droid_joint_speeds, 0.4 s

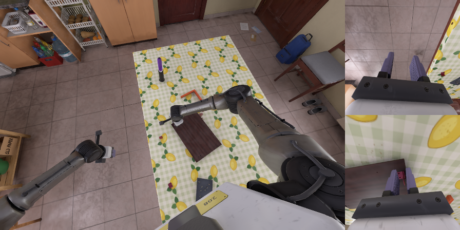R joints 51 32 -101 83 57 -58 -30, 437 -176 34, 0 1 -100, 100 7 0, 19. L joints 65 51 -105 107 63 -63 40, 419 260 158, 0 -1 -100, -42 -91 0, 40. Torso joints 510. Base. Camera 209 -27 873, 32 -17 -93, -48 -88 0

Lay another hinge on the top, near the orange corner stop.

[0.00, 0.00, 0.00, 0.00, 0.00, 0.00, 0.00, 0.72, 0.00, 0.00, 0.00, 0.00, 0.00, 0.00, 0.00, 0.57, 0.000, 0.000, 0.000, 0.000]
